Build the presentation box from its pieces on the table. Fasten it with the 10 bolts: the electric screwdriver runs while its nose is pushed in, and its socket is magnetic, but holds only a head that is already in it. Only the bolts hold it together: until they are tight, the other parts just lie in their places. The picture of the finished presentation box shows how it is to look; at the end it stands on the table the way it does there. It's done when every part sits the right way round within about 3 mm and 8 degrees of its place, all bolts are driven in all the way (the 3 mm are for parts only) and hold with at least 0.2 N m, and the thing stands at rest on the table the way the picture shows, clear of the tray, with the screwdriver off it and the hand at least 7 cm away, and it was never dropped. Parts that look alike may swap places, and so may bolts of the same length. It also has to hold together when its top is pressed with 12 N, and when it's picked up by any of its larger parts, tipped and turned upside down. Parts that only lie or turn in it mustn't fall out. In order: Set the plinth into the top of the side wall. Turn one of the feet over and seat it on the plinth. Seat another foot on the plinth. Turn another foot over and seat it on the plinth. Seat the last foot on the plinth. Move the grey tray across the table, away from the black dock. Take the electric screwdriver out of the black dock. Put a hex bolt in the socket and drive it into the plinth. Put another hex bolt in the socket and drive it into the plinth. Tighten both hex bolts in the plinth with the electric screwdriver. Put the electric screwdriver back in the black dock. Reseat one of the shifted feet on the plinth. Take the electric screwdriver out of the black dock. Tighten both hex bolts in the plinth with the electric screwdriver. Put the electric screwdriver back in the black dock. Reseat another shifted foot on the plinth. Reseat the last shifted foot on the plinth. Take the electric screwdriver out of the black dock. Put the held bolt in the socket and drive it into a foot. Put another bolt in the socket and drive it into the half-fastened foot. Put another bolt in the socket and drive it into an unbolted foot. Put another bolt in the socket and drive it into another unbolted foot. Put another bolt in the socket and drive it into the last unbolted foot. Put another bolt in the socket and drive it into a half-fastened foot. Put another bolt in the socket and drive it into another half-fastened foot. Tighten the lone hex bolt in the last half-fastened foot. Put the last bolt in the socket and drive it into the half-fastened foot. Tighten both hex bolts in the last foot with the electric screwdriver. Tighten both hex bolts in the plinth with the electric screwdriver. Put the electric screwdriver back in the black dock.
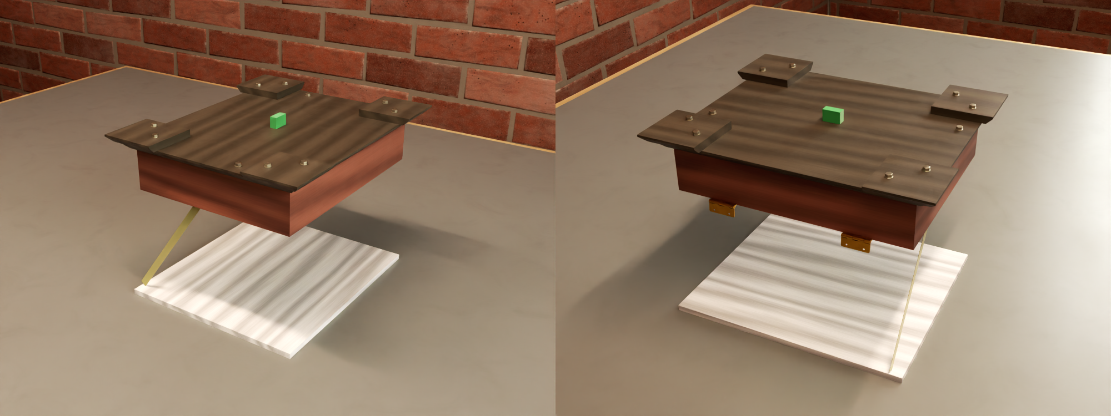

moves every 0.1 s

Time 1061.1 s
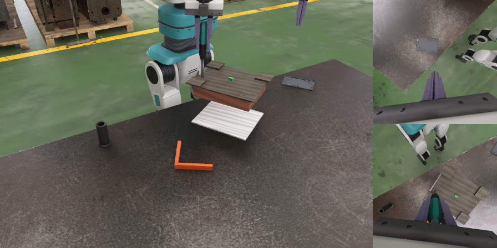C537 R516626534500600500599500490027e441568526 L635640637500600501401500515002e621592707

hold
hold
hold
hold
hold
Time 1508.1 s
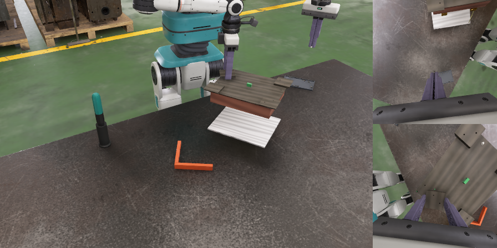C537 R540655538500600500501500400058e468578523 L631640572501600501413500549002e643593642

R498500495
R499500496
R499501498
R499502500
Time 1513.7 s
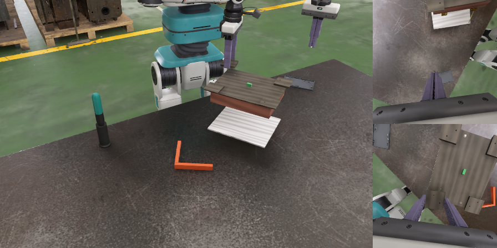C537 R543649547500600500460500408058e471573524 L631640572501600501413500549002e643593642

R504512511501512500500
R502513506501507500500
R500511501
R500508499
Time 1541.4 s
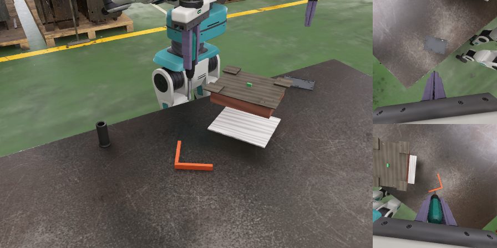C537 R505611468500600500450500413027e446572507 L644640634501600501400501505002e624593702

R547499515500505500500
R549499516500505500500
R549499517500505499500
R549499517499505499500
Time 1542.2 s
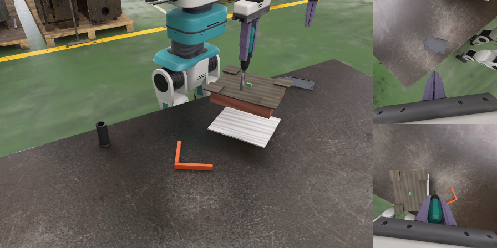C537 R549611482500600500437500422027e478565504 L644640634501600501400501505002e624593702

R547499513500505500500
R541502512499505500500
R533504510499504499500
R521504506
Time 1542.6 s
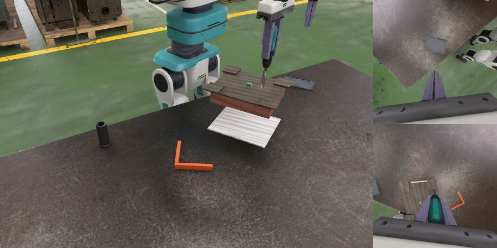C537 R566612487500600500432500427027e495564508 L644640634501600501400501505002e624593702

R511503502
R504502500
R501500500500501500500
hold
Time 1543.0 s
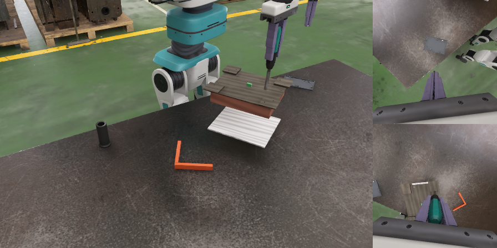C537 R567613487500600500431500427027e498564508 L644640634501600501400501505002e624593702

hold
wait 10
L498499498499501501500
L494499492497502503500
L487502482494504506500
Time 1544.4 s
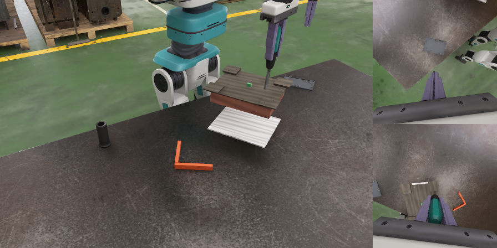C537 R567613487500600500431500427027e498564508 L643640632499600499400499506002e624593702

L478505470489507509500
L472506462485509512500
L470506459482510513500
L470506458481510513500
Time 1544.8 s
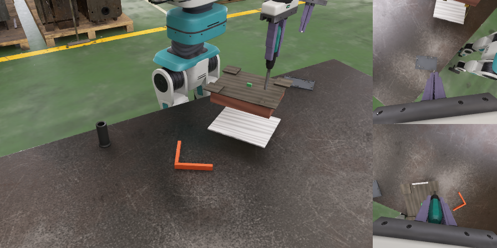C537 R567613487500600500431500427027e498564508 L632642617481596481403485521002e624596700

L469506457481510512500
L469506457480510512500
L469507458479509511500
L469507459479508511500
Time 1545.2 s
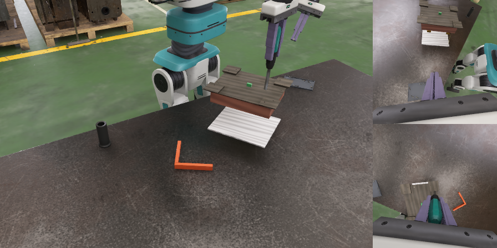C537 R567613487500600500431500427027e498564508 L618645598460582459412477541002e624603697

L468506458478508510500
L468505457478507509500
L469504457478506509500
L470502457477506509500
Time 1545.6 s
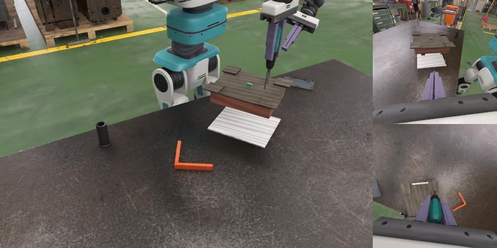C537 R567613487500600500431500427027e498564508 L604647579443557441421481558002e622615691

L470503458477505508500
L470504460477504507500
L471503462478503507500
L476503467481502507500
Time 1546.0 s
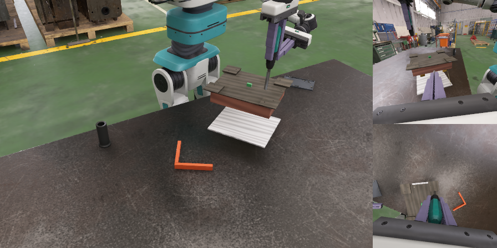C537 R567613487500600500431500427027e498564508 L591649561433527431427494568002e615632680

L483503476486501504500
L489502486492500502500
hold
L499500499
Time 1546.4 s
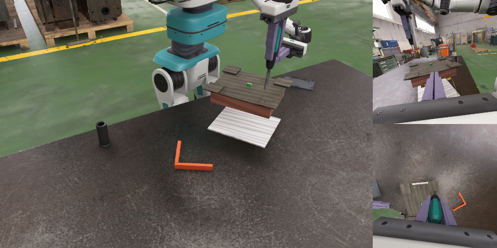C537 R567613487500600500431500427027e498564508 L586650554432514428428500569002e610640674

L500500500500500500500
hold
hold
hold
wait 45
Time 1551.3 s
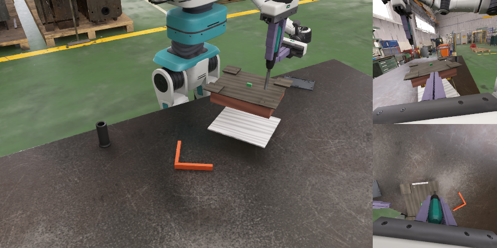C537 R567613487500600500431500427027e498564508 L586650554432514428428500569002e610640674

R500497500
R501495501
R503494507
R504494514
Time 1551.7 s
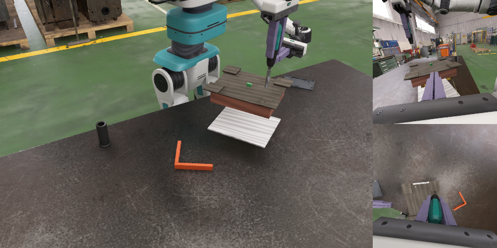C537 R568612489500600500431500428027e499564509 L586650554432514428428500569002e610640674

R506495525
R507496535
R509497541
R511498543500500500500
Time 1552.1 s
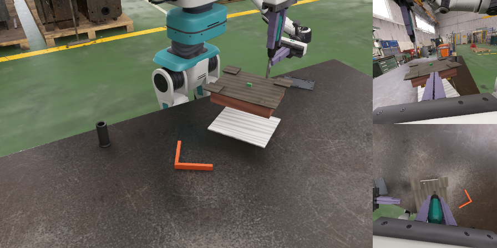C537 R572610504500600500431500427027e499562509 L586650554432514428428500569002e610640674

R512498543e508493505
R511498544500499499500
R511498545
R511500545500500500500
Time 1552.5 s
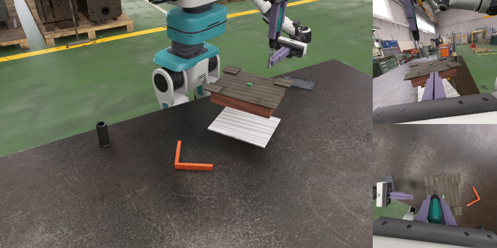C537 R577610524501600499432500427027e504560512 L586650554432514428428500569002e610640674

R512500544
R512500544
R511500543500500499500
R510501541
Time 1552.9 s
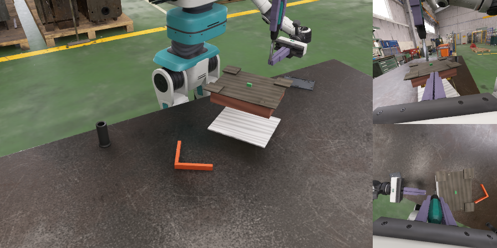C537 R582611543501600498431499427027e512558517 L586650554432514428428500569002e610640674

R509502536
R508503529
R505503519
R502503510
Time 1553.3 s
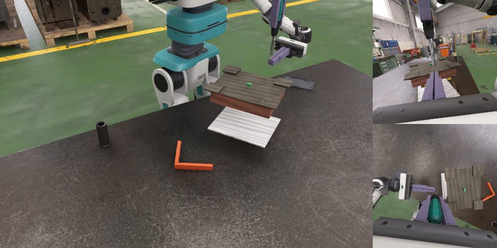C537 R585612554502600498431500427027e518557522 L586650554432514428428500569002e610640674

hold
hold
R500499500
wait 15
R500500500
R501502499
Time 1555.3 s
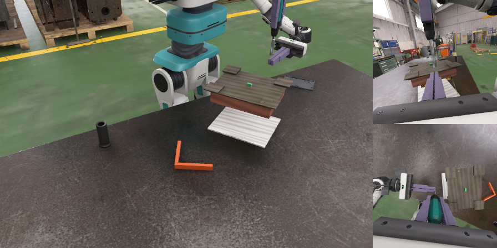C537 R585613554502600498432500427027e518558522 L586650554432514428428500569002e610640674

R501504498
R501506497
R502507497
R501506499 L500499500
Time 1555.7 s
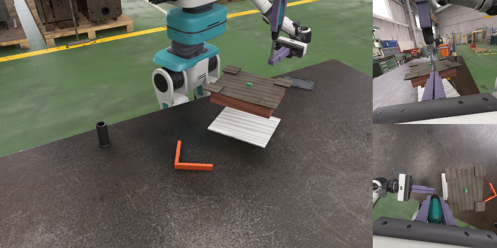C537 R586616553502600498432500427027e518559522 L586650554432514428428500569002e610640674

R500505500
R500505500
R500506500
R500506500499500500500
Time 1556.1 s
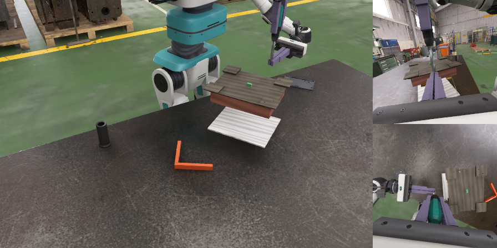C537 R586617553502600499432500427027e519560521 L586650554432515428428500569002e610640674

hold
hold
R500503500
hold
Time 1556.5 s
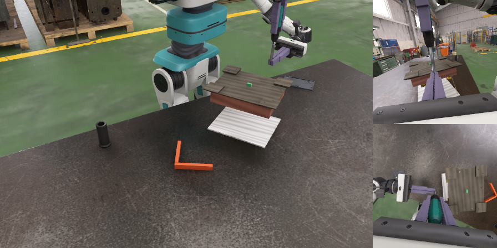C537 R586618554502600498432500427027e519560521 L586650554432515429428500569001e610639674

hold
R500501500
R500499500
R500497500
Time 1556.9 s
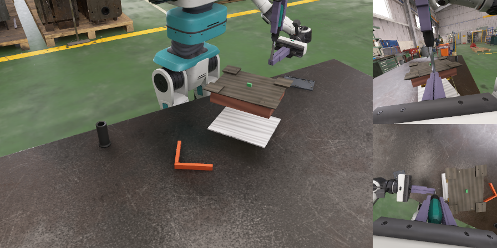C537 R586617554502600498432500427027e519560522 L586650554432514428428500569001e610639674

R500497501
hold
hold
hold
hold
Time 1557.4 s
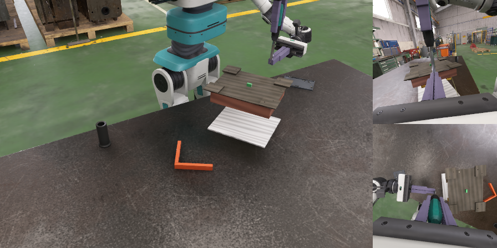C537 R586617554502600498432499427027e519560522 L586649554432514428428500569001e610640674

hold
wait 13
L500501500500500500514
L500501500500500500512
hold
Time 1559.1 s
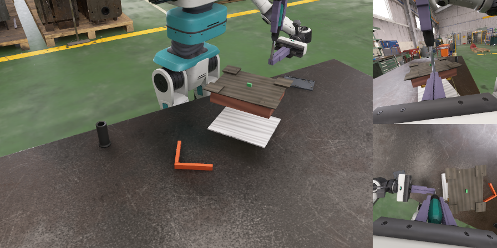C537 R586617554502600498432499427027e519560522 L586650554432514428428500569001e610640674

hold
hold
hold
hold
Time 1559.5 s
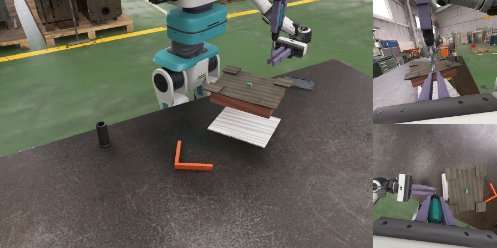C537 R586617554502600498432500427027e519560522 L586650554432514428428500569013e610640674

R500497500 L501499501
R500494500 L503499503
R500491500 L507501507499500497500
R499490499500498500500 L512505510499501492497e507492508
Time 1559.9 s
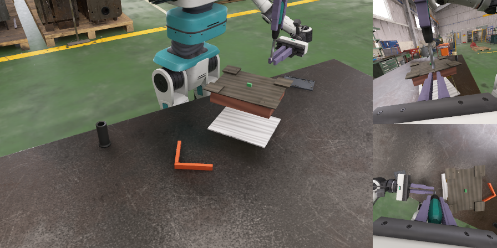C537 R586614554502600498432500427027e519559522 L588650556432516428428503569013e610639675

R498490495500492500500 L518510514498501485507
R497492488500484500500 L524515517498502478500
R495496480500473501500 L529520521498504471500
R494500473500464501500 L532522524497506467500
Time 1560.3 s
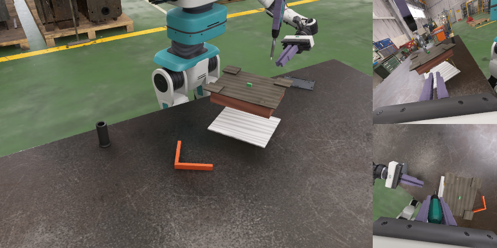C537 R584612547501600498459499409027e516559520 L599657564439537430438532571010e614633681

R494502469500458501500 L534522524498508466500
R494502466500455501500 L534522522499510466500
R492503466500453501500 L533523521500511467500
R489502466500452501500 L534524523501512467500
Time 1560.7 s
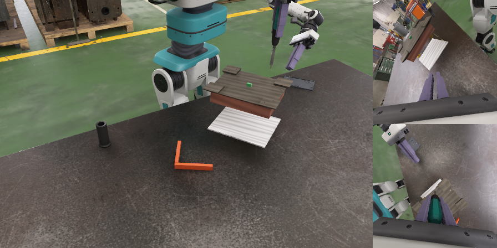C537 R581613532501600500527499404027e511564515 L614668574455564438473557578010e618626686

R489503466500452501500 L535523525502514467500
R491504465500453501500e487503492 L536523525504516468500
R491504466500453501500e486496494 L536524524505517470500
R490501466500453500500 L535524525506517470500
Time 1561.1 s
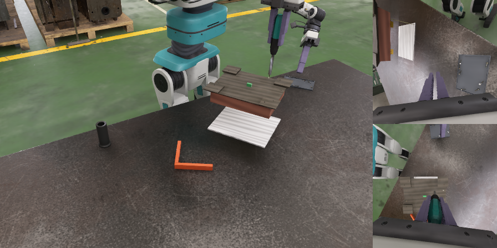C537 R577615517500600500584500445027e505565511 L630678585477584450521554581010e620620689

R490500467500452500500 L534522525508518471500
R491500467500452501500 L535520524509519472500
R492501467501453501500 L536520523511519473500
R492502467501453500500 L535520523512519474500
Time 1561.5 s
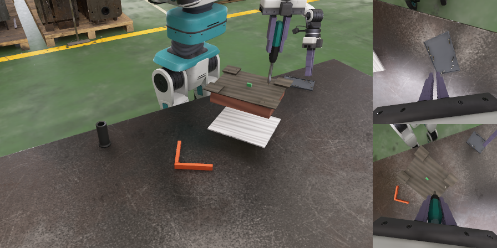C537 R573616502499600502599501514027e502568509 L646687596503594466562525574010e622617690

R492502466500453500500 L530518520511517478500
R492502466500454500500 L524516516510514483500
R494503472500460500500 L516512510507509490500
R495504479500469500500 L508508505503504495500
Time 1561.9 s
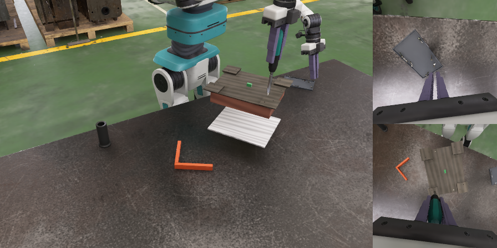C537 R570617489498600502571500571027e501569509 L655694601518595476578501563010e622617689

R496505487500480500500 L503504502
R498504494500489500500 L501501501500500499500
R499502498
hold
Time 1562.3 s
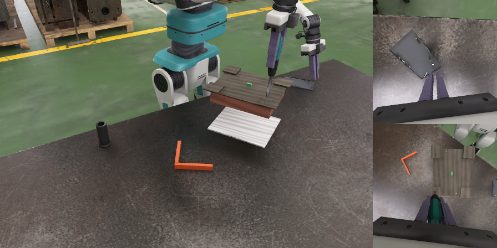C537 R569619486498600502560500580027e501570508 L656694602519595476578500562010e622617689

R500499500
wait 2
R500499500500499500500
R500500500
R500502501
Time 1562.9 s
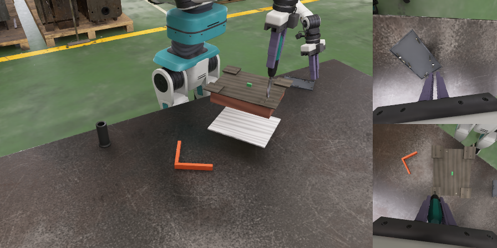C537 R569619486498600502559500581027e501570508 L656694602519595476578500562010e622617689

R500502501
R500502500
R500502500
R500502501
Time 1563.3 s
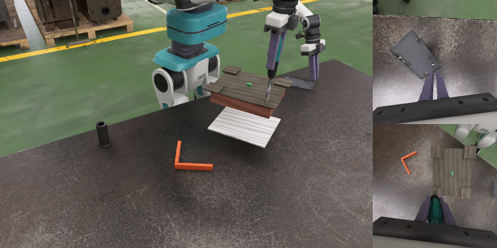C537 R569621486498600502559500581027e501571508 L656694602519595476578500562010e622617689

R499501501
R499500500
hold
hold
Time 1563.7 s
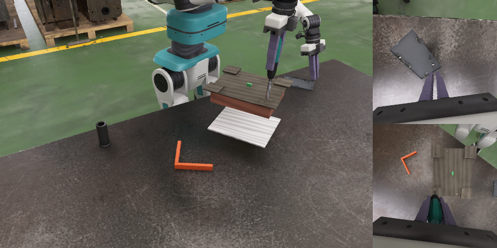C537 R569621486498600502559500581027e501571508 L656694602519595476578500562010e622617689

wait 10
R500500500
R501500500
hold
hold
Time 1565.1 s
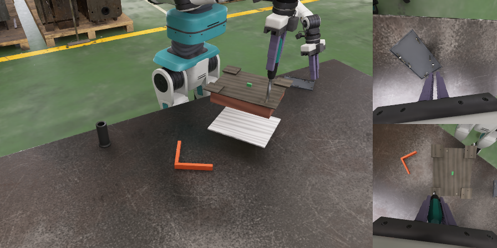C537 R569622486498600502559500581027e501571508 L656694602519595476578500562010e622617689

hold
hold
hold
hold
R500500500
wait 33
L499501501
R500499500 L499503502
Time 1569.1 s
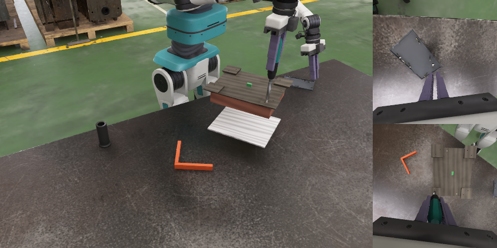C537 R569622486498600502559500581027e501571508 L656694602519595476578500562010e622617689

R500498500 L498506503
R499497501 L496509505
R497497502 L495510505
R496498502 L497510504
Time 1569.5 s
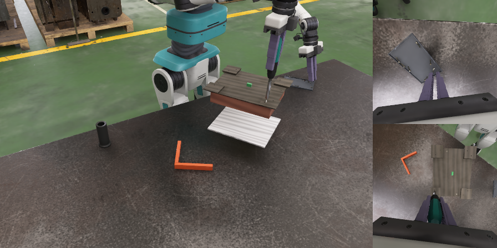C537 R569621486498600502559500581027e500571508 L654698604519595476578500563010e621618690

R497499502 L499509502
R498499502 L500507500
R499499501 L500504500
R500500500
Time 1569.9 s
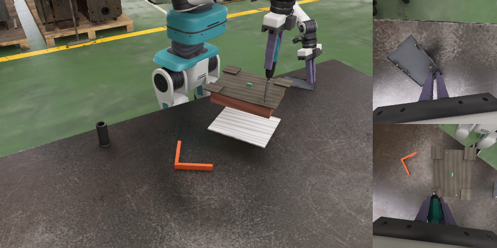C537 R568621487498600502559500581027e499571507 L654701604519595476578500562010e621619690

R501501500
R501502500
R500502500
R500502500
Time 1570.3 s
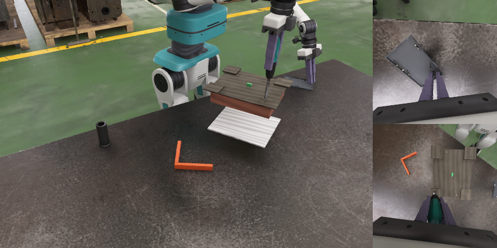C537 R568621487498600502559500581027e499572507 L654701604519595476578500562010e621619690

R500503500
hold
R500502500
hold
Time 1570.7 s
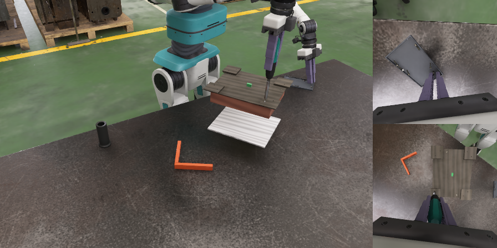C537 R568622487498600502559500581027e499572507 L654701604519595476578500562010e621619690

hold
hold
R500501499
R499499497
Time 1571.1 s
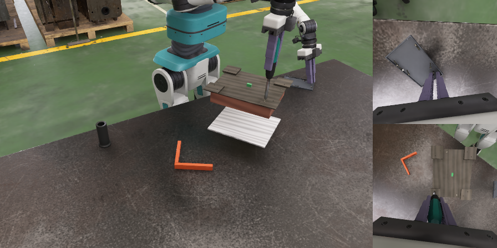C537 R568622487498600502559500581027e499572507 L654701604519595476578500562010e621619690

R500499498
R503499502
R502499503
R498500502
